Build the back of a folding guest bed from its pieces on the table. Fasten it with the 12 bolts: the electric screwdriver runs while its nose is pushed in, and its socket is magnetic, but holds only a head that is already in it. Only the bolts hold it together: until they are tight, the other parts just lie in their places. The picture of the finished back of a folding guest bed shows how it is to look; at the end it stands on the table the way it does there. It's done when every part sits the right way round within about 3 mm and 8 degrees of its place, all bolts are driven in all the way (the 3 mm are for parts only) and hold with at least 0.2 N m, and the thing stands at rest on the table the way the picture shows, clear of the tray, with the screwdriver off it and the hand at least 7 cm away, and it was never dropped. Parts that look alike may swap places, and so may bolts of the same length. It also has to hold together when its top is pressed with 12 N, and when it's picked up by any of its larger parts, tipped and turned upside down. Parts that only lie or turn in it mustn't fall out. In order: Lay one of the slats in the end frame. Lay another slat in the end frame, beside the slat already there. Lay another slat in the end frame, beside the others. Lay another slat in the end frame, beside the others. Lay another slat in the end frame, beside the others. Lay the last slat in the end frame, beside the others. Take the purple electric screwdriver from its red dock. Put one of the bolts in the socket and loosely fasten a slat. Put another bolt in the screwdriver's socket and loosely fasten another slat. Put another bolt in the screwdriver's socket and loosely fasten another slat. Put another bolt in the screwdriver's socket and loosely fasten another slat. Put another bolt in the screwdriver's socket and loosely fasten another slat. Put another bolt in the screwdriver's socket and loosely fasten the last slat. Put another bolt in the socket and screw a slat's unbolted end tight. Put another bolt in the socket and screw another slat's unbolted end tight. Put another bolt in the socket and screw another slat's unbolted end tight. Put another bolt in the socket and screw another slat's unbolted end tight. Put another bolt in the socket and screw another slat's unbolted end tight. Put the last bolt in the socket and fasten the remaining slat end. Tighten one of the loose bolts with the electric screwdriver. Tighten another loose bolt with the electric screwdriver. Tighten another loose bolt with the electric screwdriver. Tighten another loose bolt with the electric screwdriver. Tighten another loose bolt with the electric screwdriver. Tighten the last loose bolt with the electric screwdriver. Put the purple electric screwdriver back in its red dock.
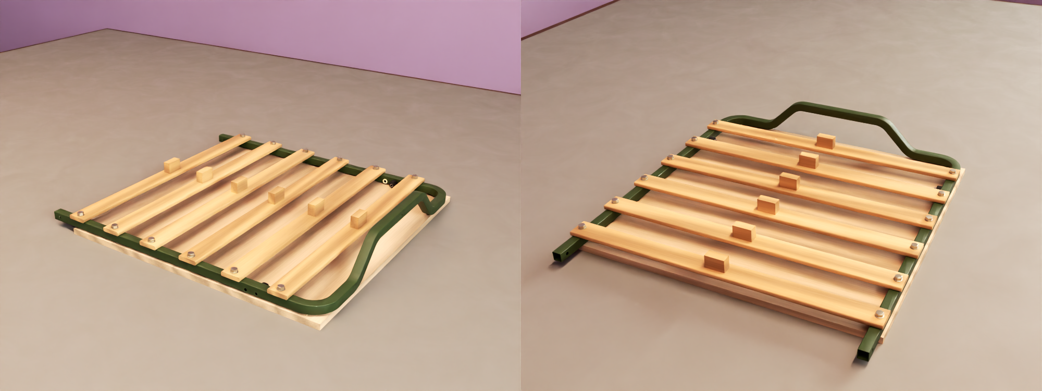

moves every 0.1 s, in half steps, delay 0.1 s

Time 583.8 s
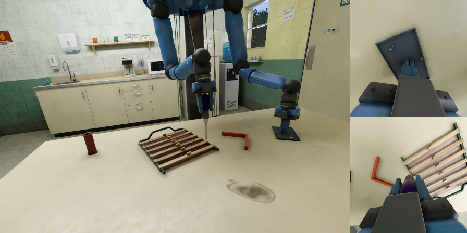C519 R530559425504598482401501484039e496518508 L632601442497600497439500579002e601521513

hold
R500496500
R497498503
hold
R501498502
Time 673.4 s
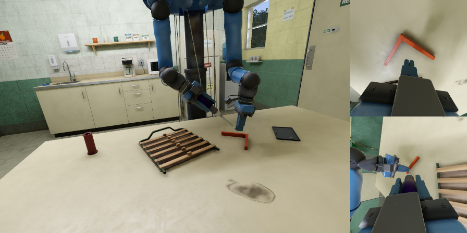C519 R537555429575563482438561451038e485522519 L569587430484599500498500400002e588520509

R498496504
hold
R500498500500498500500
R500498500
hold
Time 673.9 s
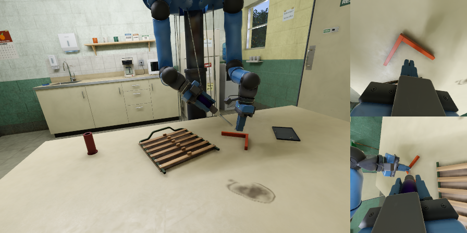C519 R537555429575564484438561451038e485522519 L569587430485599500498499400002e588520509

hold
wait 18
L497496503
L495492504
L493490501
L490490500
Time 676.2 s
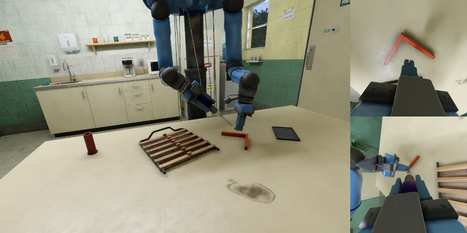C519 R537555429575564484438561451038e485522519 L569587431485599500498499400002e588520509

L493490501
L494490502
L496492501
L496496501
L496496501
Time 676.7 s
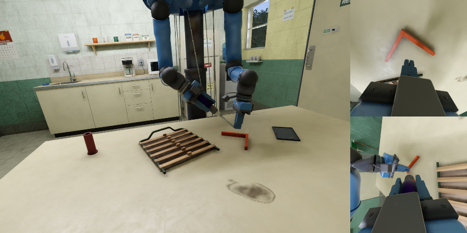C519 R537555429575564484438561451038e485522519 L567584431485599500498499400002e588520509

hold
L498498501
L498498501
L498498501
L500498503
L501498502
